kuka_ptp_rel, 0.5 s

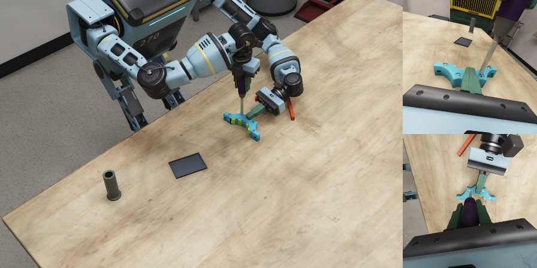R joints 111 5 -66 79 77 -107 145, 532 20 175, 0 6 -100, 97 26 1, 29. L joints 81 24 -56 63 128 -70 90, 564 29 46, -17 -95 -24, -98 18 -1, 0. Torso joints 353. Base. Camera 1423 -960 1251, -54 47 -70, 68 73 -4

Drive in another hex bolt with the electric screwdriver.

R: PTP_REL {A1 -0.04, A2 0.09, A3 0.05, A4 0.09, A5 0.00, A6 -0.01, A7 -0.01}
R: GRIP(0.0)
L: PTP_REL {A1 0.02, A2 -0.04, A3 -0.03, A4 0.01, A5 -0.04, A6 0.04, A7 0.05}
L: GRIP(0.1)
